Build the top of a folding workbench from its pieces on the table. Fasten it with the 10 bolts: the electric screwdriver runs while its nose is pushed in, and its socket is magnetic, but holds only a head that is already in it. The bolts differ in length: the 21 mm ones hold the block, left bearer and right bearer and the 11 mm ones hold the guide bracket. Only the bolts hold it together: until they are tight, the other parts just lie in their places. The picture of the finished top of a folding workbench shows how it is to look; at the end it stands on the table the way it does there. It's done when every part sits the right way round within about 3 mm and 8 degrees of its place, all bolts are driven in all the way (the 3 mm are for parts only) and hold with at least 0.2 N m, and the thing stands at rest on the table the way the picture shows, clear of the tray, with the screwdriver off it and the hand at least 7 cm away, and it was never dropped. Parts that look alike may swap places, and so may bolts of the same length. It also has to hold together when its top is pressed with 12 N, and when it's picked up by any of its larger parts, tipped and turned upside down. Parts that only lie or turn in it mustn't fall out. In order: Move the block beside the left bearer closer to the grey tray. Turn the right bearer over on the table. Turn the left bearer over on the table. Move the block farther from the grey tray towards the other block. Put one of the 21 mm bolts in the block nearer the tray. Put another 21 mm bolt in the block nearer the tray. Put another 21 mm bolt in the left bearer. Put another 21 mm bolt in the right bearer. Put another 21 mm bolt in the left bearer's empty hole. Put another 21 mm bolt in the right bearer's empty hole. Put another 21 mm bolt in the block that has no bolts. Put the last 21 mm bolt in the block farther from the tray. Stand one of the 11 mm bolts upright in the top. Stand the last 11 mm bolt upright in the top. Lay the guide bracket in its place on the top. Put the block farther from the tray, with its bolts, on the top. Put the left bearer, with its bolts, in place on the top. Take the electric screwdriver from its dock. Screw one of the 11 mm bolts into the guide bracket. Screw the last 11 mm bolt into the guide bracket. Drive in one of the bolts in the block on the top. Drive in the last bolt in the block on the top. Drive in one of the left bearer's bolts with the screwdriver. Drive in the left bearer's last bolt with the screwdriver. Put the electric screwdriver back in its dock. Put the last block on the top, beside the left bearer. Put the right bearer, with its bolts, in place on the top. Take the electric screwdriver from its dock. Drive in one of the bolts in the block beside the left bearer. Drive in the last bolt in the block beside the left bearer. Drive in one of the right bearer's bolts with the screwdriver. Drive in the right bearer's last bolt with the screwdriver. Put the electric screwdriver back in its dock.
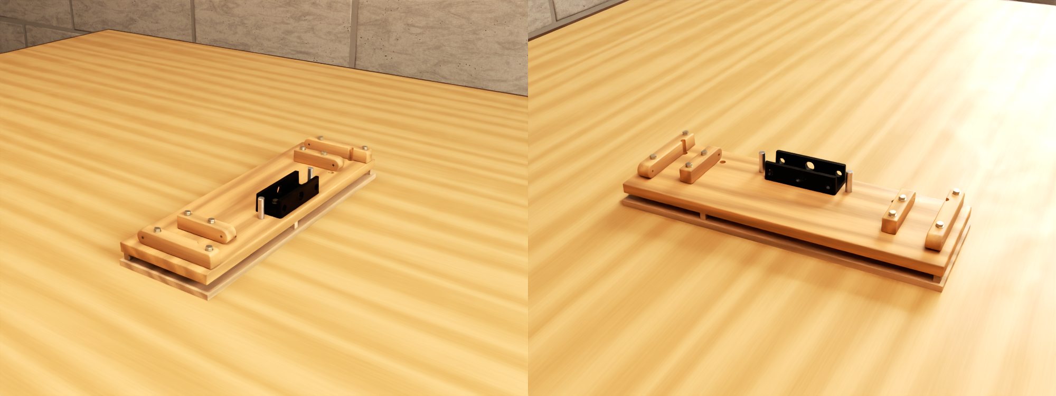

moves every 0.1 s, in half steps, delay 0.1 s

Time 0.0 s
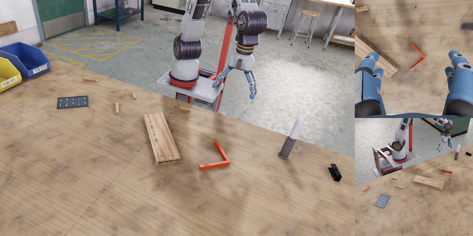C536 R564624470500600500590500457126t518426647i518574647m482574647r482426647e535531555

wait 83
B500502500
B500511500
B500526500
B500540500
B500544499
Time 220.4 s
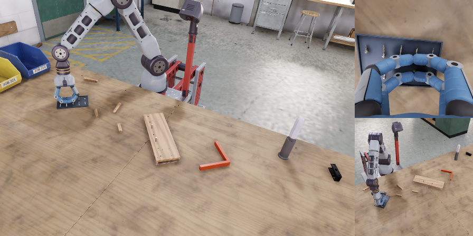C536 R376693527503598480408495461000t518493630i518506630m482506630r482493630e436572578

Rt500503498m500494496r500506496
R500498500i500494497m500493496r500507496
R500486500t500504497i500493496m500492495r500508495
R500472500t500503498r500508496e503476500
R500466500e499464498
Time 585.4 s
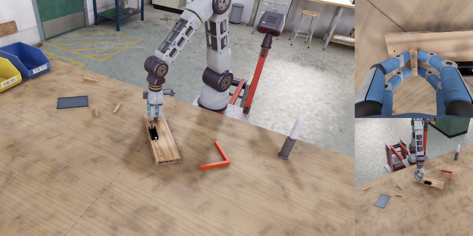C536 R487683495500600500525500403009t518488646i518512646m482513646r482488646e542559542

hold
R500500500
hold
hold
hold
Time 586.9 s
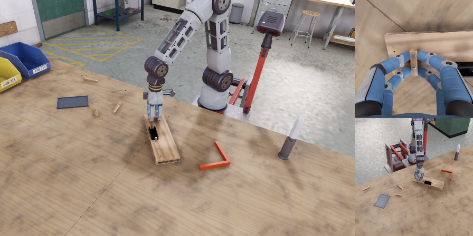C536 R487683495500600500525500403009t518488646i518512646m482513646r482488646e542560542

R500514500
R500510500e503514500
hold
hold
hold
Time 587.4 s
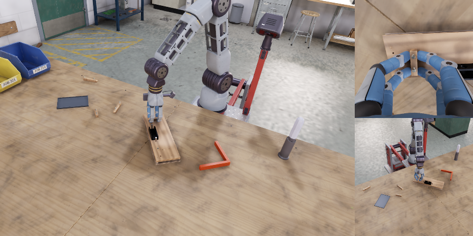C536 R487685495500600500525500403009t518488646i518512646m482513646r482488646e542562542

hold
hold
hold
hold
hold
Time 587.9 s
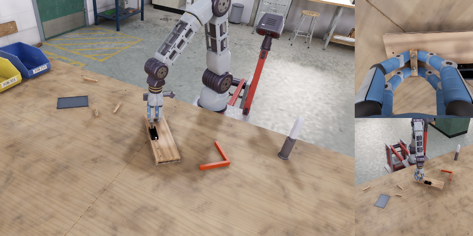C536 R487685495500600500525500403009t518488646i518512646m482513646r482488646e542562542

hold
hold
hold
hold
Rt500504499i500494498m500493498r500507498
Rt500501499i500498499m500497499r500503499
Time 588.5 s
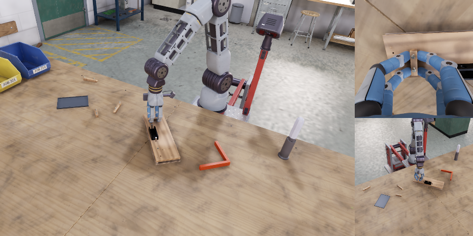C536 R487685495500600500525500403009t518488646i518512646m482513646r482488646e542562542

Rt500499500i500501500m500501500r500499500
hold
Rt500499500i500501500m500501500r500499500
Rt500499500i500501500r500499500
Rt500498500i500502500m500502500r500497500
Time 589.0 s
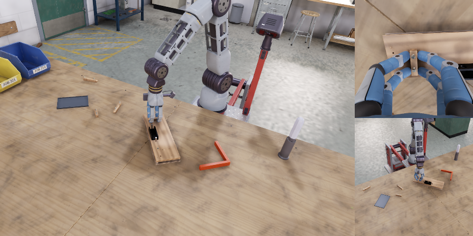C536 R487685495500600500525500403013t518486646i518514646m482515646r482487646e542562542

hold
Rm500502500
Rm500502500r500498500
hold
hold
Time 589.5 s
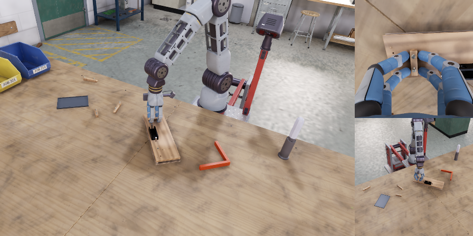C536 R487685495500600500525500403016t518484646i518516646m482516646r482485646e542562542

hold
Rm500499500r500501500
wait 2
R500496500
R501484502
R501470502m500501500r500498500
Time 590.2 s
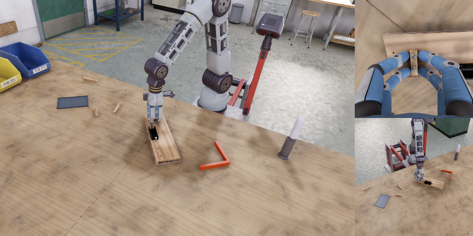C536 R487684495500600500525500403016t518484646i518516646m482516646r482485646e542562542

R501464502t500499500i500501500
R500468500m500501501r500498501
R499476498m500501501
Rt500499501
Ri500501501
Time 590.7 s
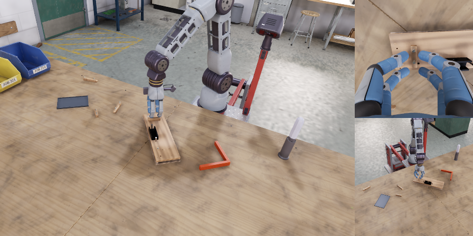C536 R487677495500600500525500403018t518483646i518517646m482517647r482483647e546560546

hold
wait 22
Rr500499500
R497500502500506500500t500498500i500502500m500503500r500497500
R491500505500514500500
R477498510500526500500
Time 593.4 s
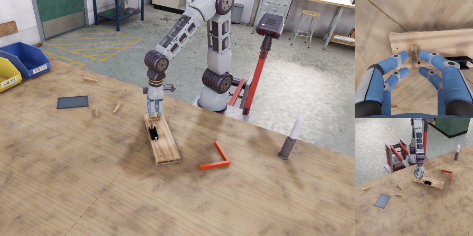C536 R486677496500600500522500402021t518482647i518518647m482518647r482481647e546560546

R466498515500540500500
R455498520500552500500
R449496523500558500500
R446496525501562502500
R445498523501562502500
